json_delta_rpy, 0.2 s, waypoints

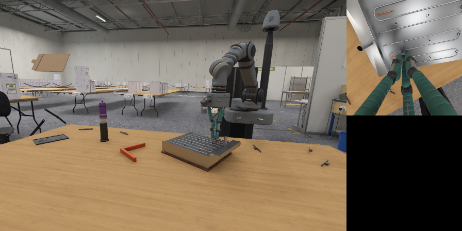R 523 -194 851, 0 1 -100, -1 -100 -1, 10. Base. Camera 1293 -252 1086, -96 -19 -19, -19 98 2

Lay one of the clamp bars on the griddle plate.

{"arm": {"position": {"x": -0.1, "y": 1.4, "z": -3.0}, "rotation": {"roll": -0.4, "pitch": 0.3, "yaw": 0.0}, "grip": 0.00}}
